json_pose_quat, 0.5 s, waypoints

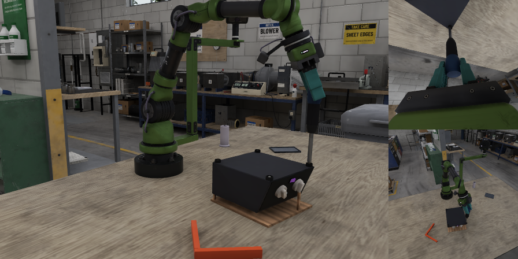R 519 34 298, 34 20 -92, -54 84 -1, 34. Camera 821 -805 378, -62 76 -20, 77 64 0
{"arm": {"position": [0.519, 0.034, 0.298], "rotation": [0.195, -0.278, 0.939, 0.050], "gripper": 0.034}}

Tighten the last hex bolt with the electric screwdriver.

{"arm": {"gripper": 0.001}}
